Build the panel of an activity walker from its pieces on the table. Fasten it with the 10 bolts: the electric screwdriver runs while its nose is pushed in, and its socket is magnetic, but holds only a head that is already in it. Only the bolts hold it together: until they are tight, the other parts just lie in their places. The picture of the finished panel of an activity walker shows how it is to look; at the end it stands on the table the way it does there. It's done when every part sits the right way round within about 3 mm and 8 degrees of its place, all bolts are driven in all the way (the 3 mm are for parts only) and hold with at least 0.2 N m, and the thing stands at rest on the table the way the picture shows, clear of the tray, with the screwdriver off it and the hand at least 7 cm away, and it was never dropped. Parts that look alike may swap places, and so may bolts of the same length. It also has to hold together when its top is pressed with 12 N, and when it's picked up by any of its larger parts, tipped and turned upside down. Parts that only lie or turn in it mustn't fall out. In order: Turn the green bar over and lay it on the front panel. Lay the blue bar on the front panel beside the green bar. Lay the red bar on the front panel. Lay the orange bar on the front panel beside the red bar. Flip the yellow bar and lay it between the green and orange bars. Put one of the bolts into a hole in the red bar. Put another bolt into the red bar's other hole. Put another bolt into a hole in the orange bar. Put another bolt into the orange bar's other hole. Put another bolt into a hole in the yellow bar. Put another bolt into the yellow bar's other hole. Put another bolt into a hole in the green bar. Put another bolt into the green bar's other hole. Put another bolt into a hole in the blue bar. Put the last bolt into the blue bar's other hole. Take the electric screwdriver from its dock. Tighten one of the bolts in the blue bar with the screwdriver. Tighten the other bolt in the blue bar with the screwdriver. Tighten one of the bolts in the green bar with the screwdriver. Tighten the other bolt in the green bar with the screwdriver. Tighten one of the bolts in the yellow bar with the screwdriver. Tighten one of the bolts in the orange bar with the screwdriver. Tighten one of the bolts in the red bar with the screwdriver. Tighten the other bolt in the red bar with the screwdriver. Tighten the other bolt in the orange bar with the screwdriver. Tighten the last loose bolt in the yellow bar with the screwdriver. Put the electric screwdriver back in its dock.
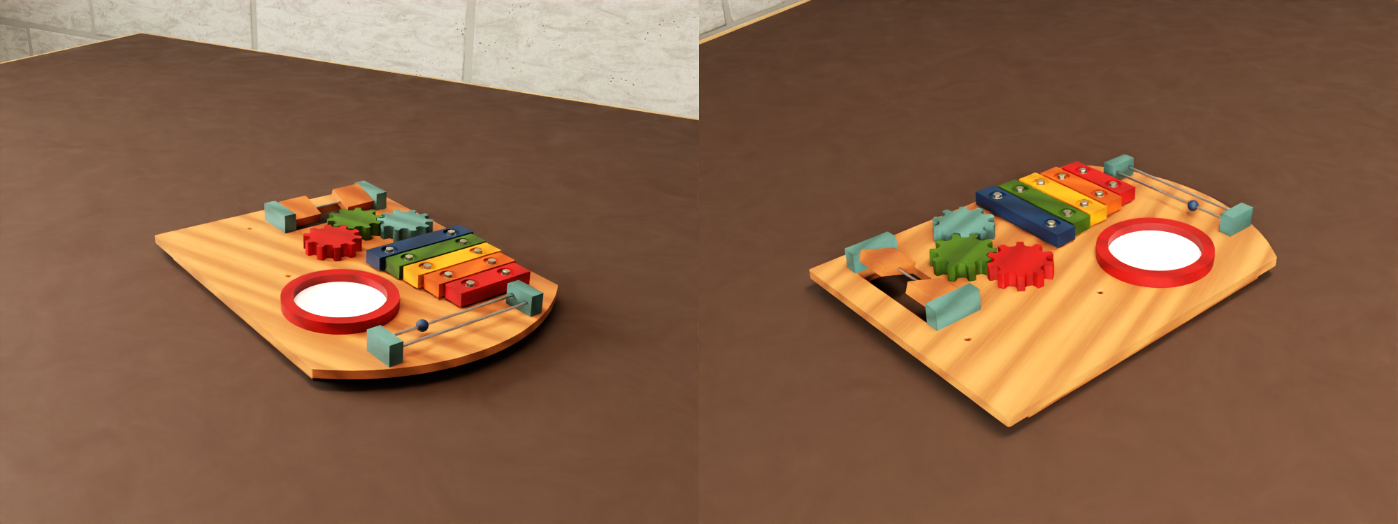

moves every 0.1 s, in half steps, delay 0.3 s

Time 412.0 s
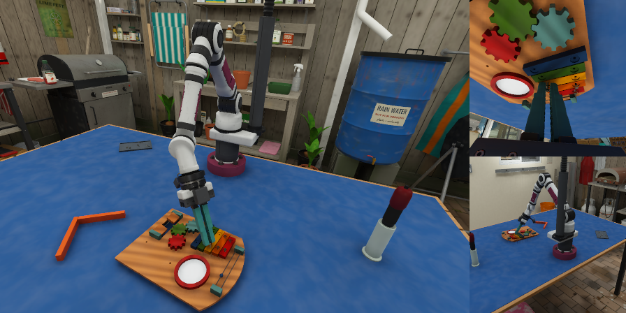C527 R492613343532586460580498560006

hold
hold
R502502500
R502504500
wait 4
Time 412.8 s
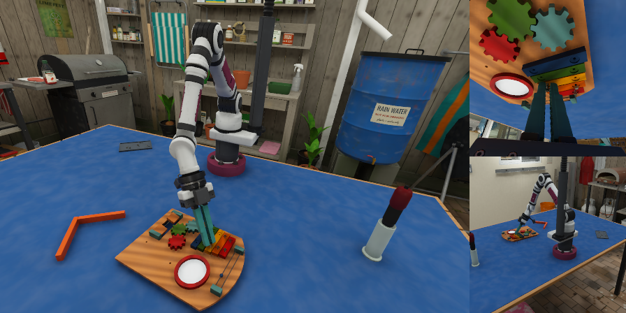C527 R492613343532586460580498560006

hold
hold
R498498500
hold
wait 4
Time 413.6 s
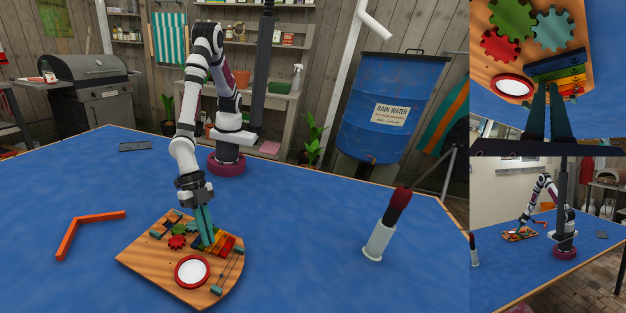C527 R492613343532586460580498560006

R500500500498500500509
hold
R500500500500500500514
R500500500500500500504
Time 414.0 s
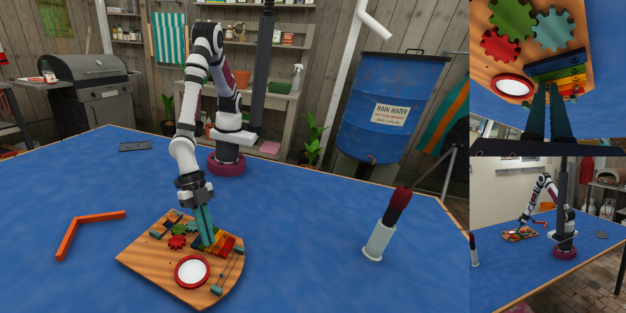C527 R492613343532586460580498560006

hold
hold
hold
hold
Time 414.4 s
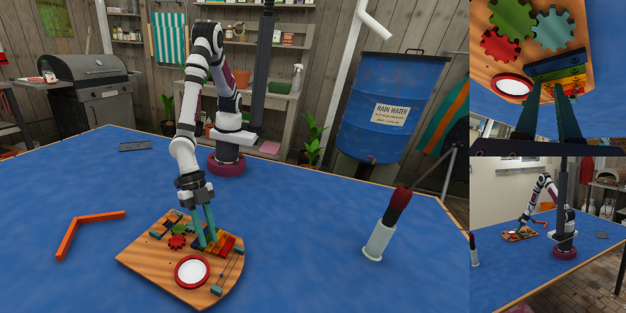C527 R492613343532586460580499560020

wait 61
R500496500
R498490502
R493480507502502498500
R484472514502508498500
R465468527503518495500
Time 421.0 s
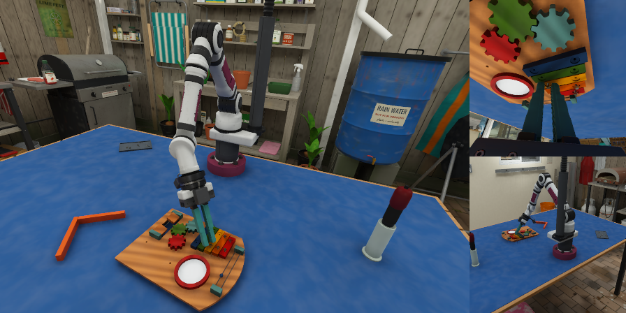C527 R492613343531586460580499560010

R449468541507528493500
R435476553509538493500
R426488563509546493500
R421494569511550490500
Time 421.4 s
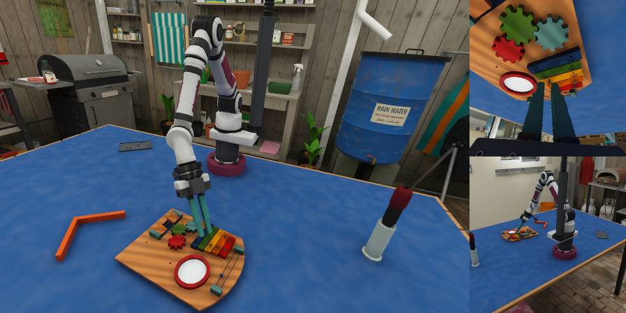C527 R487607346530586458584497554010

R417496572511550490500
R419496574511550490500
R423498575511550490500
R424498579513550492500
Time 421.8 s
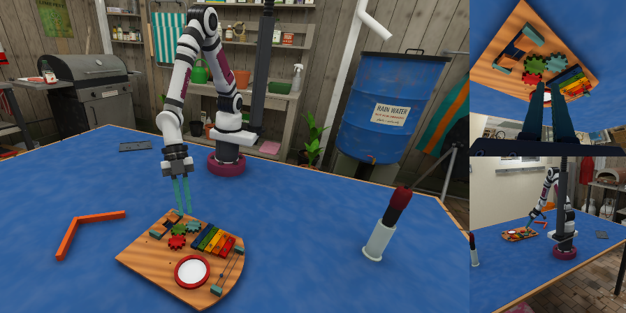C527 R472603359522586455596488524010

R424500581513548492500
R426500581511548490500
R428502582511550490500
R429504584513548492500
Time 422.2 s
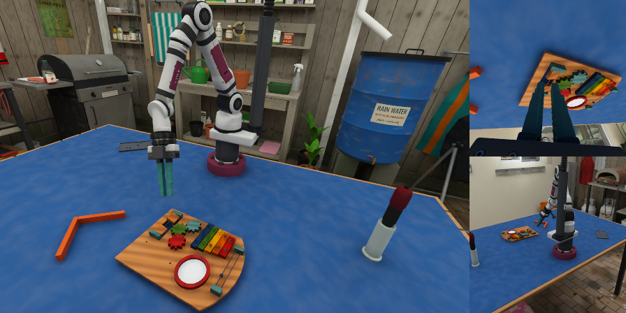C527 R455602375512588455597480486010

R429504586513548492500
R431504588511548492500
R433506588511548492500
R437506587513548492500
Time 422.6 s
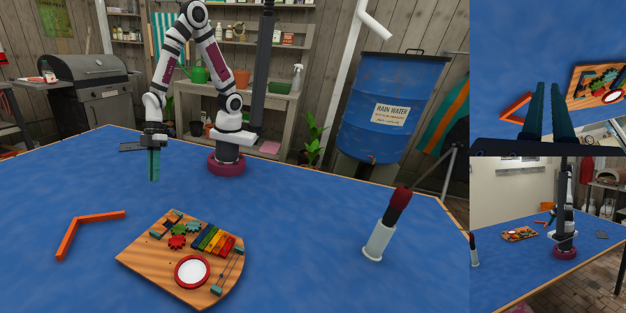C527 R439602393503591458584475452010

R437506589513550490500
R440508593513548490500
R442510595513548492500
R442510595511548492500
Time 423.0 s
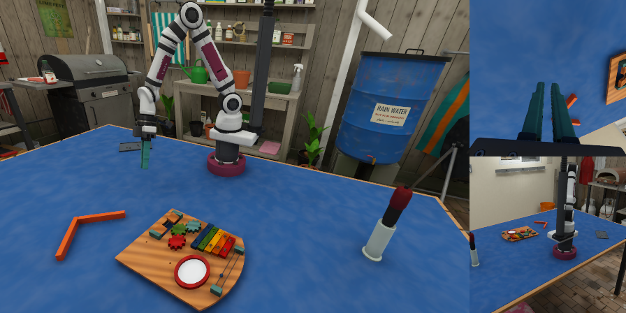C527 R425602412496593464560474424010

R445510596511548492500
R446512596513548490500
R448512596513550490500
R451510598513550492500
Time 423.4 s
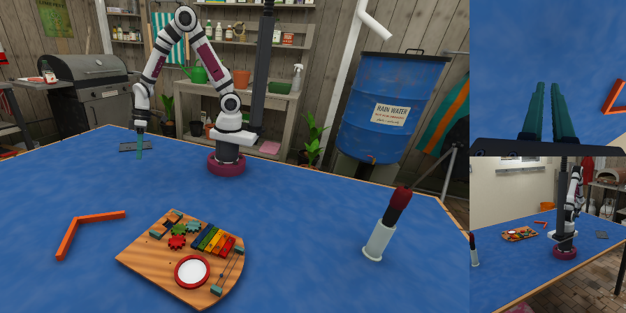C527 R412604432492596473528476407010

R455510597513548492503
R457512599511548490500
R459514600511550490500
R459516602513550492496
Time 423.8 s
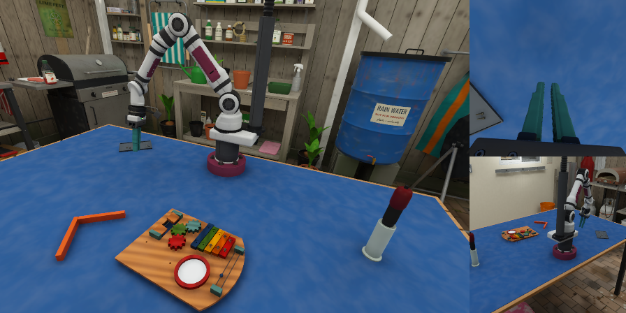C527 R401606452492598483491482402010

R461518602513548492500
R468522591511544492500
R474524574509538493500
R483526551508526497500
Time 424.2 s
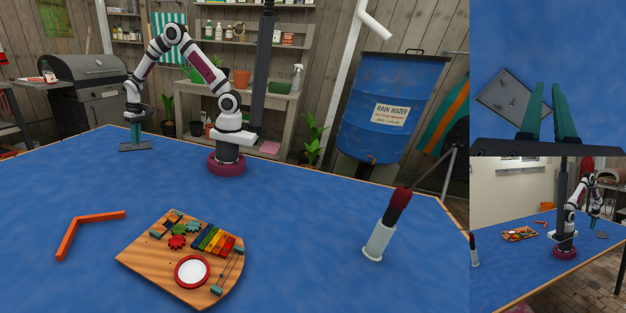C527 R393609474495600492455491411013

R490526532506516499500
R494522515504508499500
R497514506
R498506502
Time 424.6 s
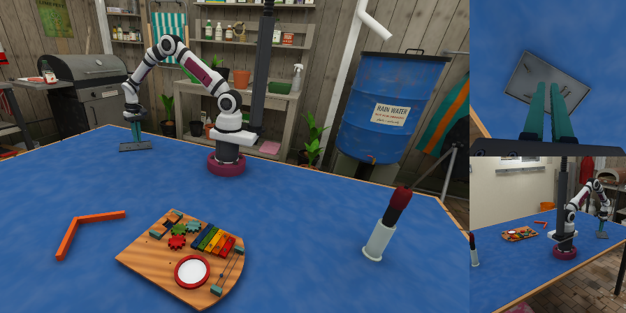C527 R387614490500600498433499426008

hold
hold
hold
hold
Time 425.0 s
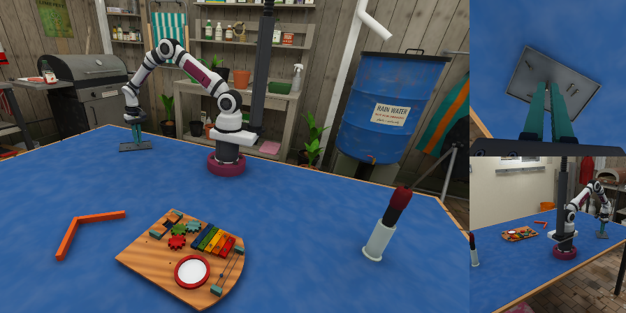C527 R386617492500600500430500429008

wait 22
R500504500
R500506500
R500510500
R500516502498498500500
R500518502
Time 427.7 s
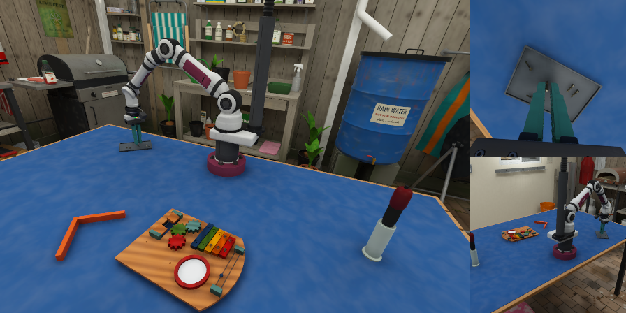C527 R386617492500600500430500428008

R498516502
R498512500500500502500
R500508500
hold
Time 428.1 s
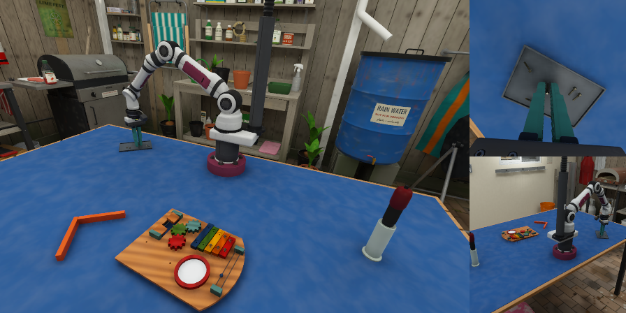C527 R386621492500600499431499428008

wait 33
R500502500
R498490502
R496478503
R497474505
R497482505
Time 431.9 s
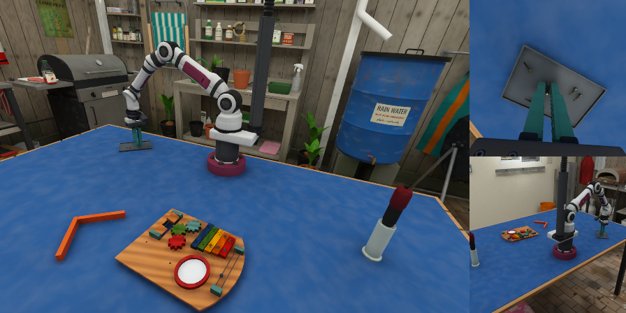C527 R386621492499600499431499428008

hold
R498502500
R498508500
hold
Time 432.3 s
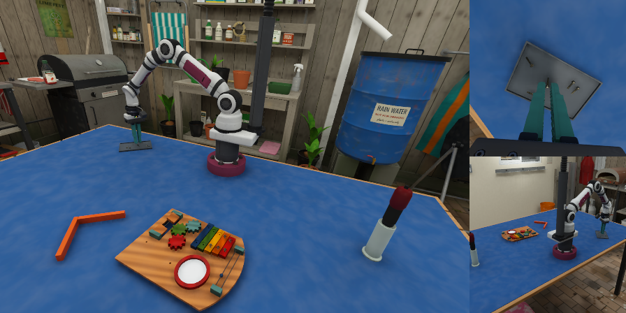C527 R385617493499600499431499428008

R500502500
hold
hold
hold
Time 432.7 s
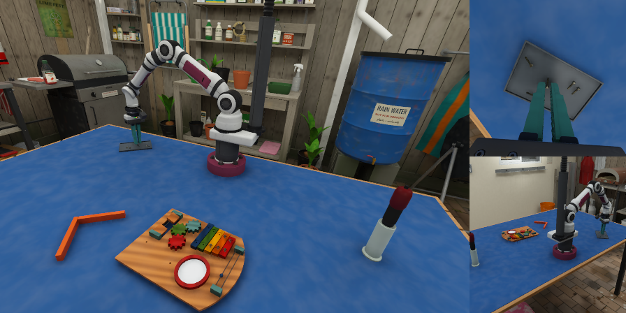C527 R385618493499600499431499428008

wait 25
R500502500
R500506500
R500510500
R500514502
R500514502
R500514500
R500510500
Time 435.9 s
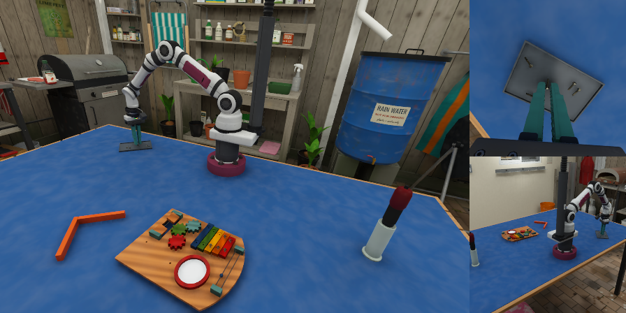C527 R385619493499600499431499428008

R500508500
hold
hold
hold
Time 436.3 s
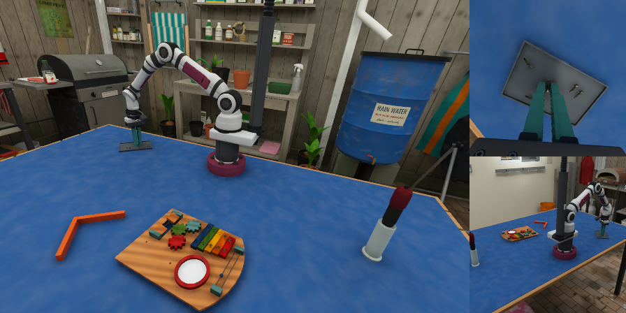C527 R385621493499600499431499428008

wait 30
R500506498
R502498498
R504486497
R505476495
R505476495
R505486495
hold
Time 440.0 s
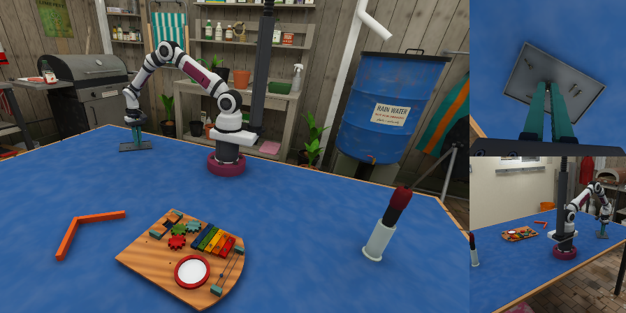C527 R386619493499600500431499428008

R502504498
R500508500
R500506500
hold
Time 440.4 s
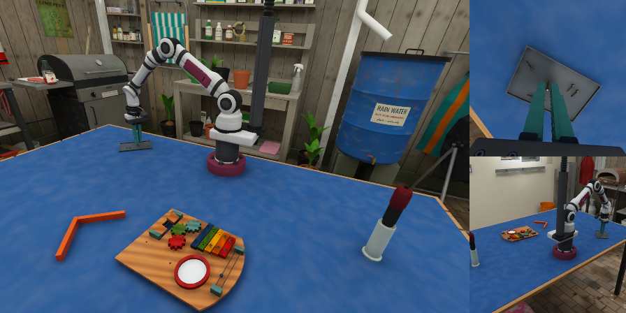C527 R387617492499600500431499428008

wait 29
R500502500
R500506500
R498512500
R498514498500502500500
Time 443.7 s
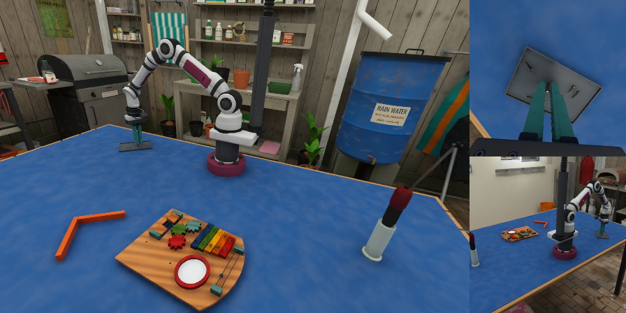C527 R387618492499600499431499428008

R500514498
R500512500
R500510500
R500508500
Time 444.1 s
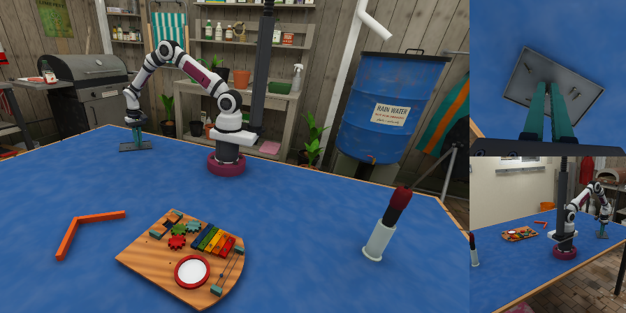C527 R386620492499600499430499428008

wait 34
R500500500
R502490500
R502478500
R502474500
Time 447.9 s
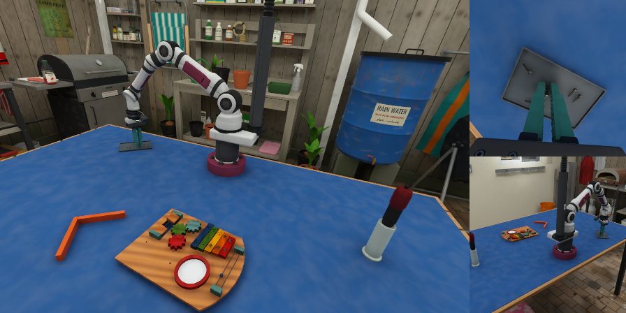C527 R387621492499600500430499428008

R504484497
hold
R500504500
R500508500
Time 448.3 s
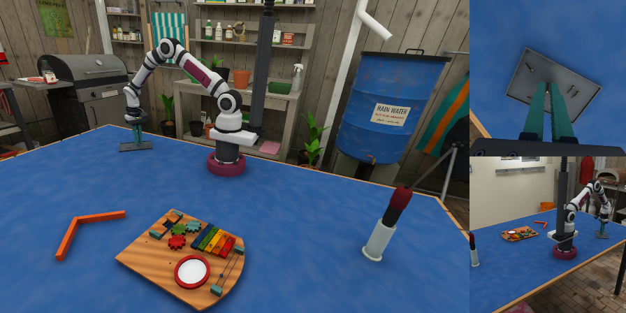C527 R387617492499600500430499428008

R500506500
hold
hold
hold
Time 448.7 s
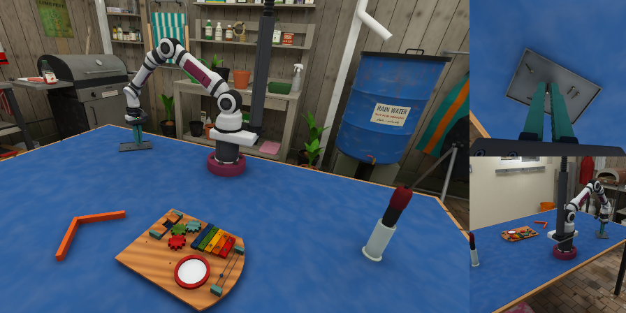C527 R387618491499600499430499428008

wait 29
R500502500
R500506500
R498512500
R498514500
R500514500
R500514500
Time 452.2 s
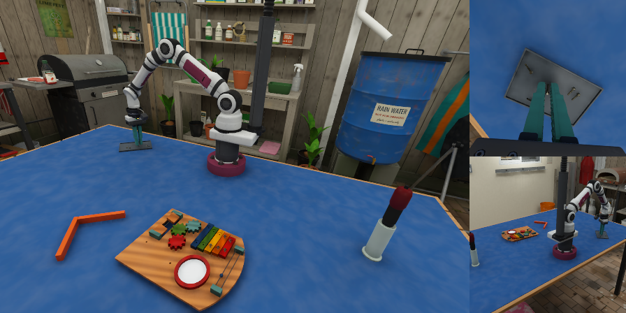C527 R387619491499600499430499428008

R500510500
hold
R500510500
hold
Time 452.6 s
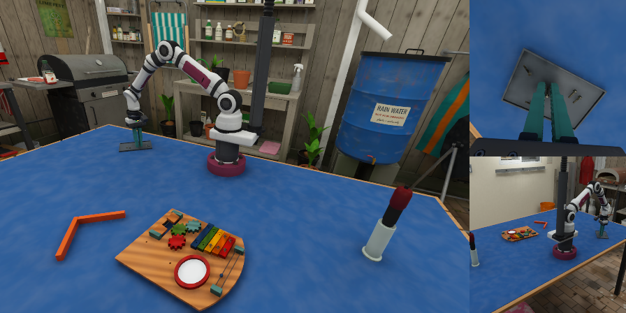C527 R387621491499600499430499428008

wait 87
R500508500
R500504500
R500500500
hold
R500500500500500500492
hold
hold
hold
hold
hold
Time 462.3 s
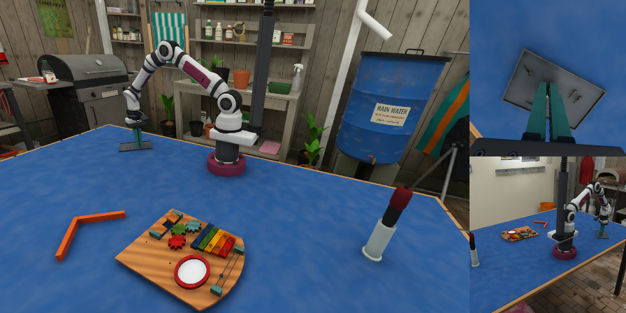C527 R387621491499600499430499428002

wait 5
R500496500
R500492500500504500500
R498488500500512500500
R498486500500524500500
R498488498500538500500
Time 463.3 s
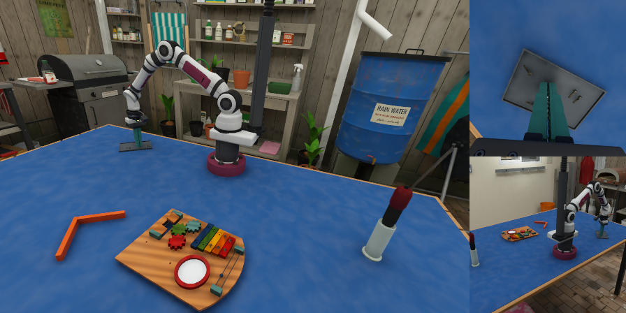C527 R387621491499600500430499428002

R495492497500550498500
R495496497500558498500
R496500499500562500500
R496502499500564500500
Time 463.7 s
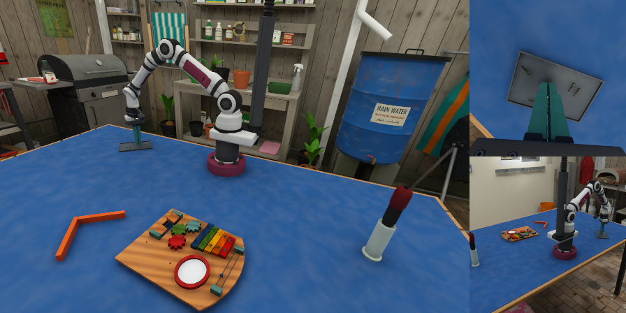C527 R387618491499600500419499442002

R496502499500564500500
R496502499500562500500
R495502497500556500500
R497506496500544498500
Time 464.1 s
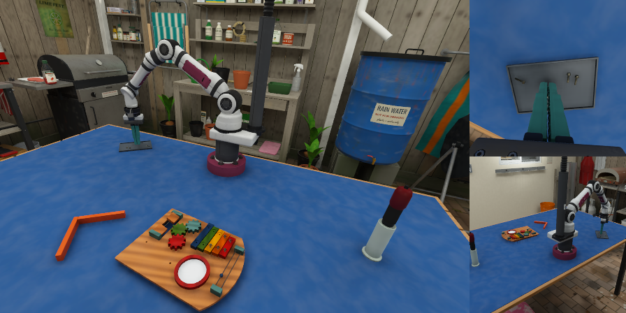C527 R386618491500600500401500485002

R498510498500532498500
R498512500500518500500
R500512500500508502500
R500508500
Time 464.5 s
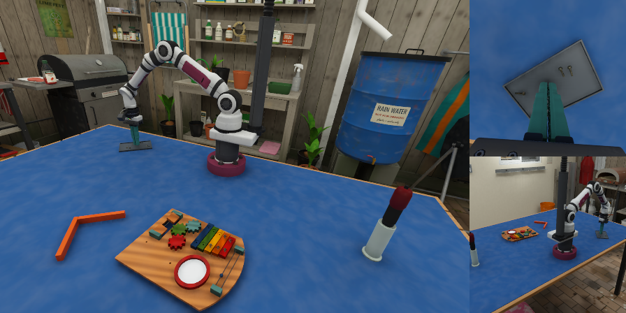C527 R385618490501600500403501526002

hold
hold
R500500500
hold
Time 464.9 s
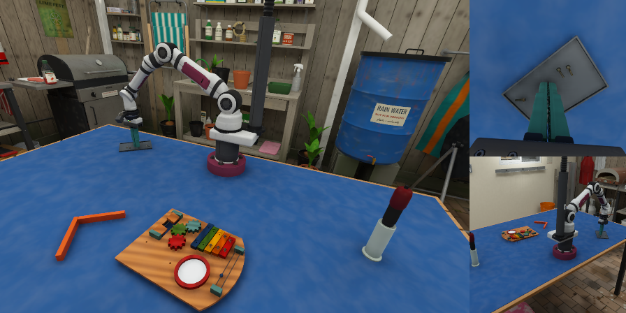C527 R385621490501600500406501534002

hold
R500500500500500500514
R500500500500500500507
hold
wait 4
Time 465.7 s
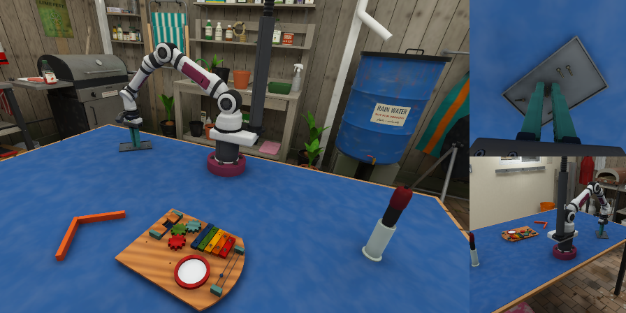C527 R385621490501600500406501534013

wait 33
R500498500
R500494500
R500490502496500501500
R500484502488500504500
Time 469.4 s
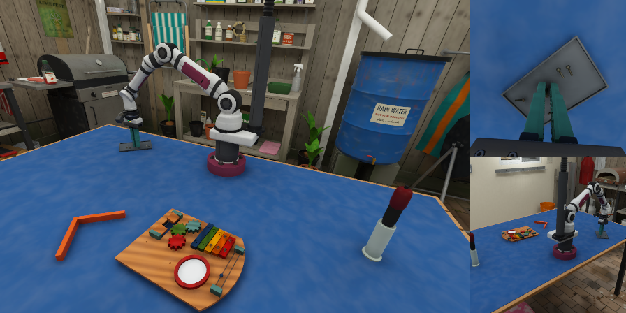C527 R385621490501600500406501534007

R503482504477500507500
R505482505465500513500
R503482510452502517503
R504484512442502520500
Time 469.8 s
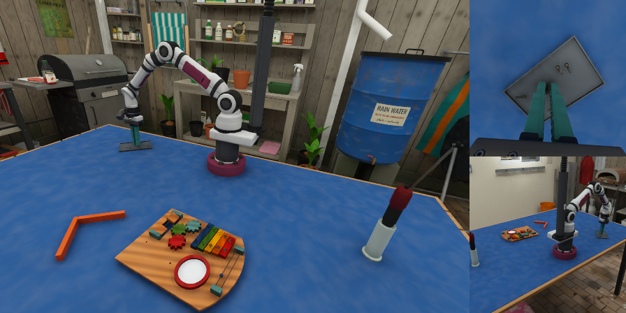C527 R385618490499600493406501534007

R504486512438502523500
R504486512439500524500
R506490513442500522500
R506498513452502519500
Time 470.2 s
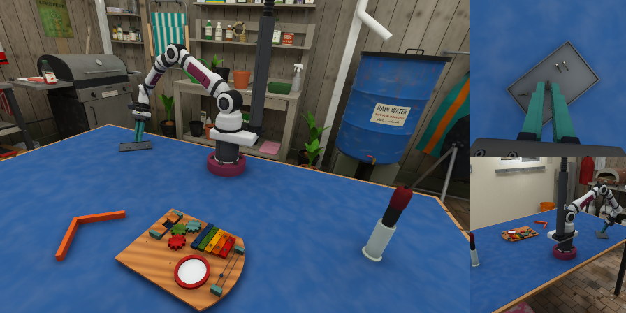C527 R386614493486590458406501535010

R505506509463502513500
R503514504477500509500
R502518502489500506500
R500516500
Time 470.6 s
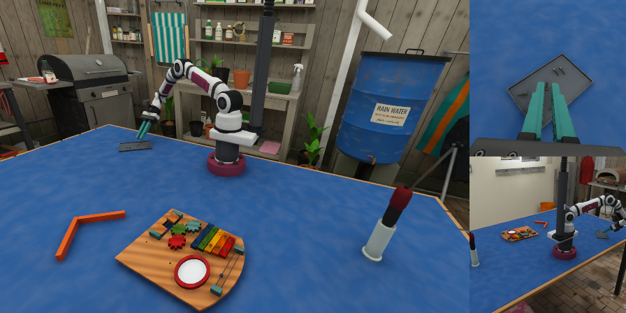C527 R387613496473564428406500535010

R500510500
hold
hold
hold
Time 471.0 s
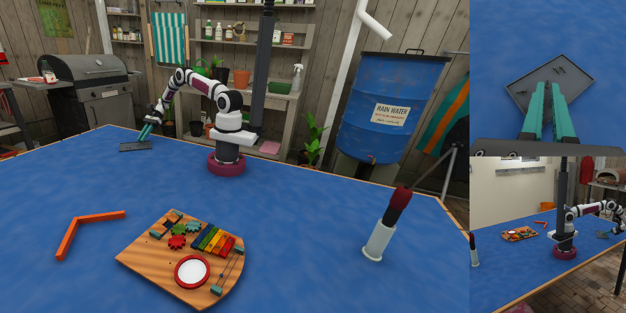C527 R387616496471557423406500535010

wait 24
R500502498
R497506494
R497510490
R494512489
R494512489500498500500
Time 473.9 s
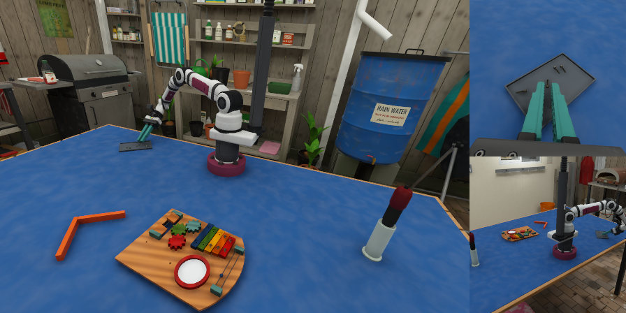C527 R387616496471557423406500535010

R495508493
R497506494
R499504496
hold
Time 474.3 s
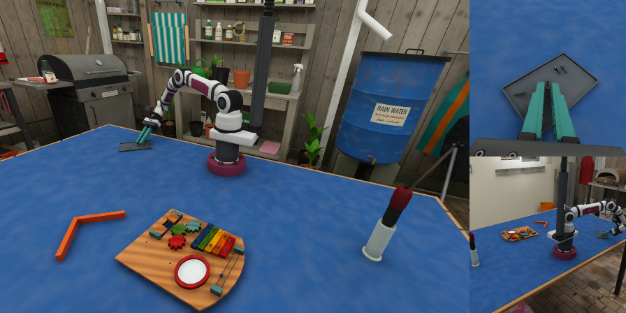C527 R386619494472557423406500534010

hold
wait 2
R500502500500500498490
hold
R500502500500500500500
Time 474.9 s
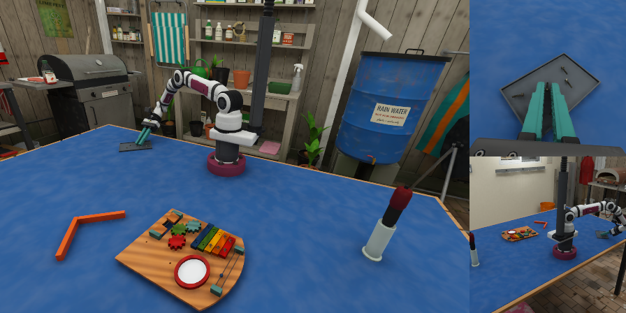C527 R385619493472557423406500534010

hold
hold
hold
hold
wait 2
